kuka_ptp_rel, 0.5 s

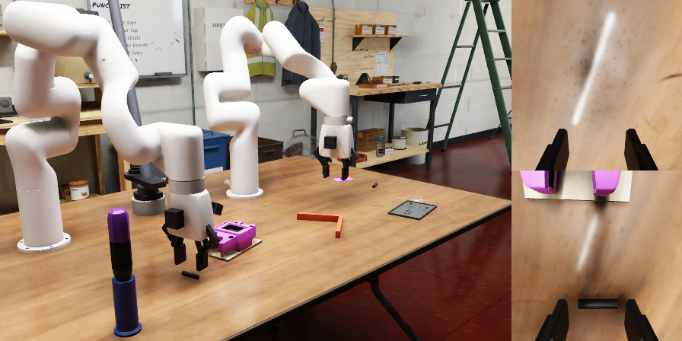R joints 22 14 3 133 -1 33 -82, 467 -143 46, 0 0 -100, 95 30 0, 53. L joints 24 -30 -54 156 -33 47 107, 339 473 106, 0 0 -100, 95 31 0, 53. Camera 1303 -649 472, -75 62 -24, 64 77 -2

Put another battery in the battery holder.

L: PTP_REL {A1 -2.88, A2 16.45, A3 -12.41, A4 -9.96, A5 14.68, A6 -6.18, A7 17.75}
